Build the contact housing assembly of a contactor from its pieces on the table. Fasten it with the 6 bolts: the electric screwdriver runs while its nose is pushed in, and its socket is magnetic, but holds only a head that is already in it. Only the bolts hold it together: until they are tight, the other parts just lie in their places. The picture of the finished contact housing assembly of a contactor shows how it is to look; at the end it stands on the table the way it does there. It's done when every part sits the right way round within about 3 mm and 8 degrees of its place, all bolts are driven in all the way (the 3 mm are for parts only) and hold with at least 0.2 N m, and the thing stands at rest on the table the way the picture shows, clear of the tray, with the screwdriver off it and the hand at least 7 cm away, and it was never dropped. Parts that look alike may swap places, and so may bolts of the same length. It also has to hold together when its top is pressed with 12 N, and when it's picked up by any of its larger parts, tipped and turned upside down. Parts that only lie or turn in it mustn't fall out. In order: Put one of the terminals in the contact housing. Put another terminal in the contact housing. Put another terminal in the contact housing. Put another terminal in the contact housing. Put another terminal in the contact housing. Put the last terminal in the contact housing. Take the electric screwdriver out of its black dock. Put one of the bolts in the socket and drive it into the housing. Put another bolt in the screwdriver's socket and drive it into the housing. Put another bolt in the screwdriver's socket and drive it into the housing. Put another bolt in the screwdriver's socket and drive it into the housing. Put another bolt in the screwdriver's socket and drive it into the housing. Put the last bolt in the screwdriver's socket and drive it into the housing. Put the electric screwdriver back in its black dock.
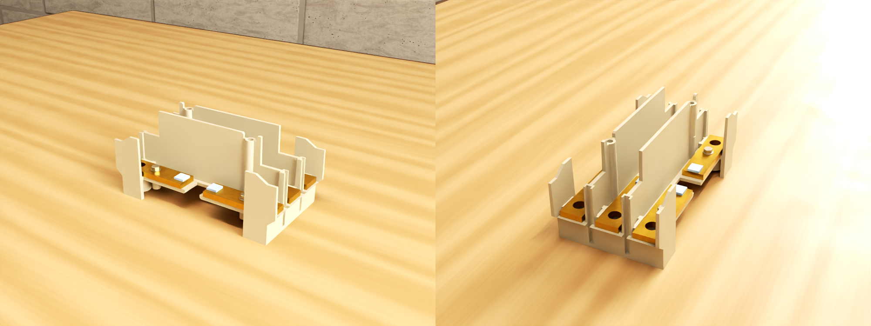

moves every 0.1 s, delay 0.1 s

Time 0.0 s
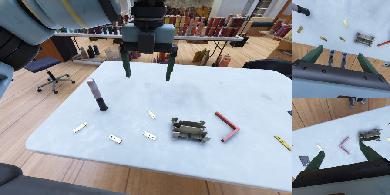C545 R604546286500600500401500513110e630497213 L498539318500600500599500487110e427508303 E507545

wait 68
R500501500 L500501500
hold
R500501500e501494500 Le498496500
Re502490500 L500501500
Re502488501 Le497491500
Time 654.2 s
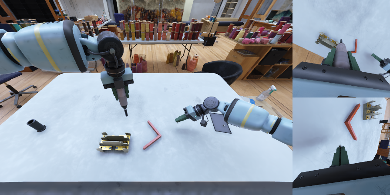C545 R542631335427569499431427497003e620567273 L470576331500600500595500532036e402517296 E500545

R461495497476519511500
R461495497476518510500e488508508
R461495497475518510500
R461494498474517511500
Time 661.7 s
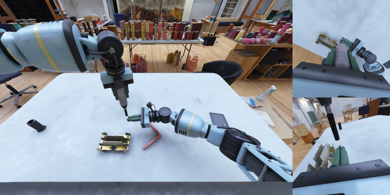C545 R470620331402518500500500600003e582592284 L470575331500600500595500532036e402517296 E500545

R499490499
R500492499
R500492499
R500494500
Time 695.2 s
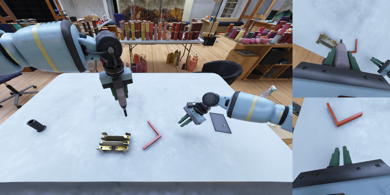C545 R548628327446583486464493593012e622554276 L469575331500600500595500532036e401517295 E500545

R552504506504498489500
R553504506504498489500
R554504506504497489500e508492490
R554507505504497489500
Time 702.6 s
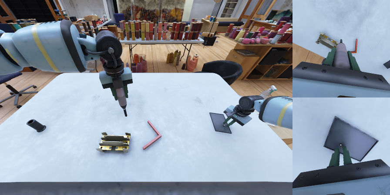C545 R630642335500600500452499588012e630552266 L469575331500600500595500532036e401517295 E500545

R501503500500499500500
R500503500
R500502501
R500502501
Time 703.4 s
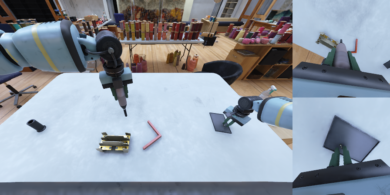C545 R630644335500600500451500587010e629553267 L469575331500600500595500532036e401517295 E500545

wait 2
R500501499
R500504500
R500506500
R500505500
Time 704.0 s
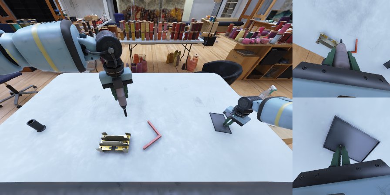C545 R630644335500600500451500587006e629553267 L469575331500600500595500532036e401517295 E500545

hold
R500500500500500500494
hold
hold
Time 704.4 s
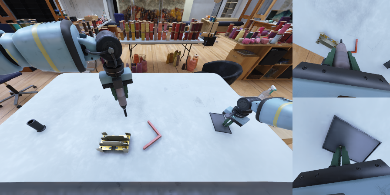C545 R630646335500600499451500587006e629554267 L469575331500600500595500532036e401517295 E500545

hold
hold
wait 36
R500498499
R500494499e502493499
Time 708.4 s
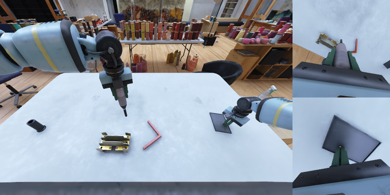C545 R630646335500600499451500587003e629554267 L469575331500600500595500532036e401517295 E500545

R494489499500501501500 Le501496499
R485486499500501504500
R472486500500502507500
R460492499499504510500
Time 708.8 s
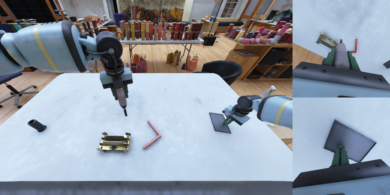C545 R627642336497600500452499588003e630551267 L469576332500600500595500532036e401517296 E500545

R451491502500505513500
R447492501499505515500
R445493499499505515500
R444494497498505515500
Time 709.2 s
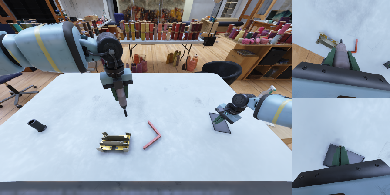C545 R607639336480598500459492591003e630552267 L469576332500600500595500532036e401518296 E500545

R445494497498505515500
R446494496498505515500e498504504
R446494497498505515500
R446495498498505515500
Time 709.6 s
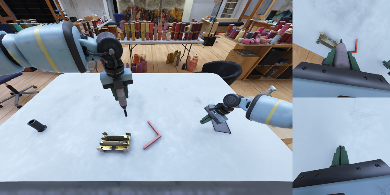C545 R586636335461592499467487593003e629554268 L469576332500600500595500532036e401518296 E500545

R446494500497505516500 L500497500
R447494500497504515500e490510510
R446493499497504515500
R445493498497504515500
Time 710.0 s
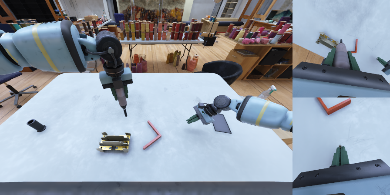C545 R560633334440580499478484596003e625557271 L469576331500600500595500532036e401517295 E500545

R445494497496504515500e488514510
R447493497496504515500
R448493497496504515500
R447493497496504515500
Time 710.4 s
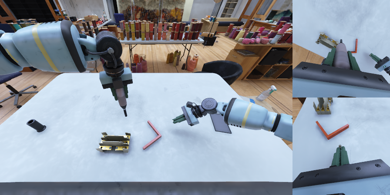C545 R536629332423564499487486598003e620563276 L469575331500600500595500532036e401517295 E500545

R447493497496503515500
R447492498496503515500e477522509
R448491499496503515500
R447491499495502515500e471531504
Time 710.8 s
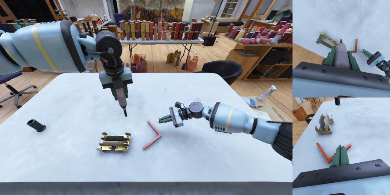C545 R513626332411546499494491599003e611573280 L469575331500600500595500532036e401517295 E500545

R448492498495502514500
R448491496495502514500e467535498
R451492496496502511500
R454495496497501508500
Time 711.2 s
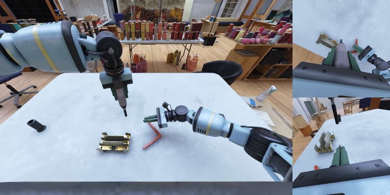C545 R491622331403525499498498600003e598586281 L469576331500600500595500532036e401517295 E500545

R460495498499501505500
R467497500
R477498500500500501500
R485499500
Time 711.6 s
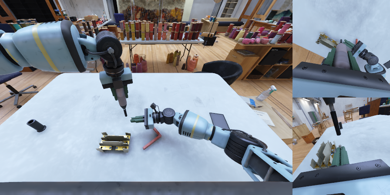C545 R473621330402517500500500600003e585592283 L469576331500600500595500532036e401517295 E500545

R493500499
hold
hold
R500500500
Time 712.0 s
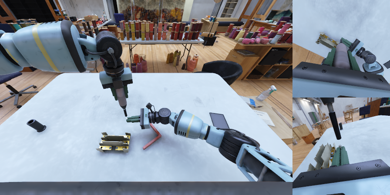C545 R469620330401517500500500600003e582593284 L469576331500600500595500532036e401517295 E500545

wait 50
R500498500
R500495500
R500492501
R500490501
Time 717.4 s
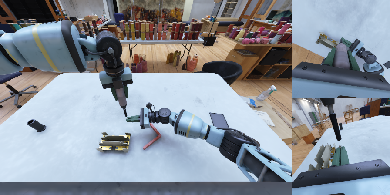C545 R469619330401517499500500600003e582593284 L469576331500600500595500532036e401517295 E500545

R500490501
R500491501
R500494500
R500496500
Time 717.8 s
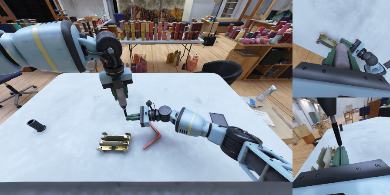C545 R469615331401517500500500600003e583590285 L469576331500600500595500532036e401517295 E500545

R500496500 L500499500500485500500
L500500500500463501500e502493498
Re500498501 L499501500500449501500
L499501500501445500500e501490497
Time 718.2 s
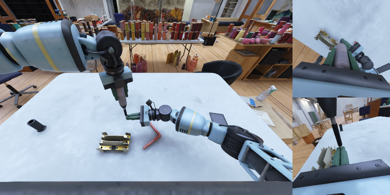C545 R469616331402518499500500600003e583590286 L469576332499600499583501555036e402517296 E500545

R500503498 L499506499500444500500
L500496500501445500500e502486496
Re501503502 L500503498500473500500
L500501499500518500500e498503500
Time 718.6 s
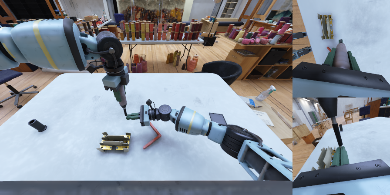C545 R469616331402518499499500600003e583590286 L469576332499600500516500599036e402513295 E500545

L500502499499547500500
R500494502 L500497500500555500500
L500502500500556500500e499509503
R500499500 L500503500499556500500
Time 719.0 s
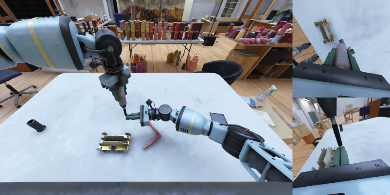C545 R469614331402518499499500600003e584589286 L469574331499600500561500579036e401514295 E500545

L500502500500541500500
L500502500500519500500
hold
hold
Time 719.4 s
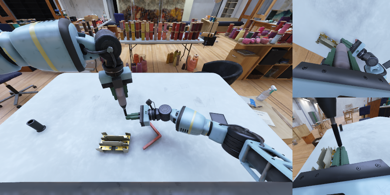C545 R469614331402518500500500600003e584589286 L469575331500600500595500532036e401517295 E500545

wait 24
R500499501
L500501500500483501500e502495499
R500498501 L500501499500460501500
L500501499500447500500
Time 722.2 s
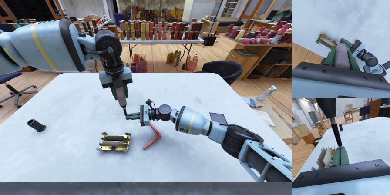C545 R469615331402517499499500600003e583589286 L469575331500600500592500540036e401517295 E500545

L500503499499444499500e501493498
Re502502501 L500501499500443500500
L500500499500446500500e503489497
L500502498499478500500
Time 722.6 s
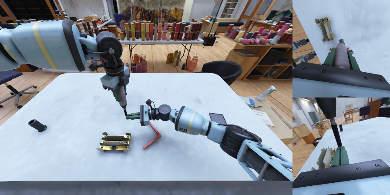C545 R469615332402517499499500600003e583589286 L469575332500600500533500594036e402514295 E500545

L500497500500522500500
L500503499499549500500
R500499500 L500503500499556500500e498510503
L500502500500557500500
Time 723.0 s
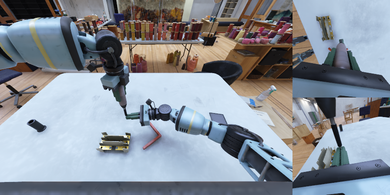C545 R469614331402517499499500600003e583589286 L469575331500600500545500589036e402514295 E500545

R500499500 L500500499499556501500
L500501499499539501500
R500499500 L500501499499517500500
hold
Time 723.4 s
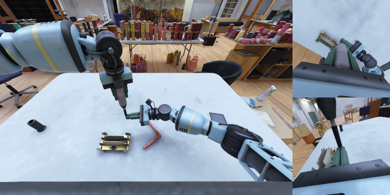C545 R468614331402517499499500600003e583589286 L469575331499600501594500535036e401517296 E500545

hold
hold
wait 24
R499498500
R498498501 L500500500499493500500
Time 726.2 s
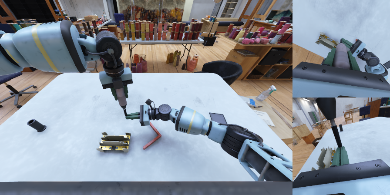C545 R469614331402517499499500600003e583589286 L469575331500600501595500532036e401518296 E500545

L500501499499472500500e502494499
R500498500 L501501499500453499500
L501500499500446499500
L501501499499444499500e502492498
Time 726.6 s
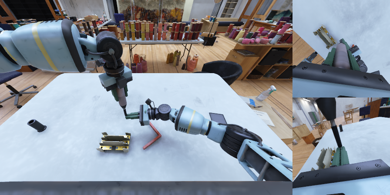C545 R468614332402517499499500600003e583589287 L469576332499600501569500572036e401516295 E500545

R499498500 L500501500499444499500
L500500500500458499500
L501502499499499499500
R500497500 L501501499499538499500e498506501
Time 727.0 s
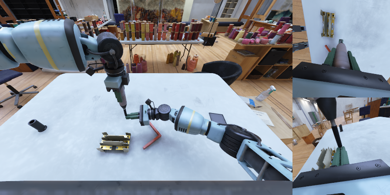C545 R468615332402517499500500600003e582589287 L469576332499600500511500599036e402513295 E500545

Re503502503 L501501499499554499500
R500497500 L500501499499557499500e497509502
L500503499499557499500
L500498500500550499500
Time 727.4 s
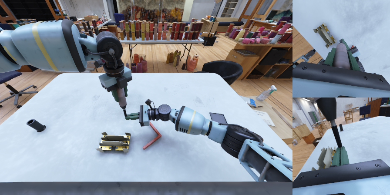C545 R468614331402518499499501600003e583589286 L469575331499600500578501563036e402515295 E500545

R500499499 L500503499499529500500
hold
hold
hold
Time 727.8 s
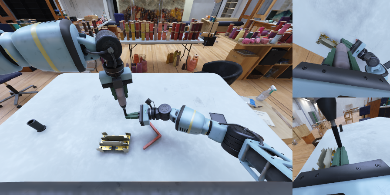C545 R468613331402518499499500600002e583588287 L469575331499600501595500532036e401517295 E500545

hold
hold
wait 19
R500500500
R500503500
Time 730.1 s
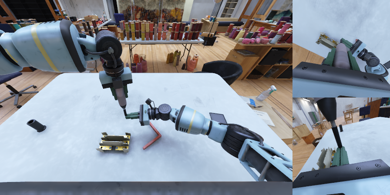C545 R468613331402517499499500600002e583588287 L469575331499600500595500532036e401517295 E500545

R500507500
R500512500
R501516500
R501515500
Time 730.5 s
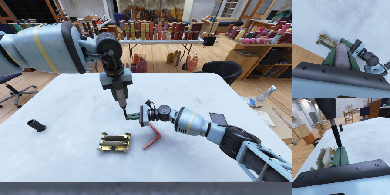C545 R468616331401517499499500600002e582590286 L469576331499600500595500532036e401518295 E500545

R500510499 L500498500
R499505499
R500503500
hold
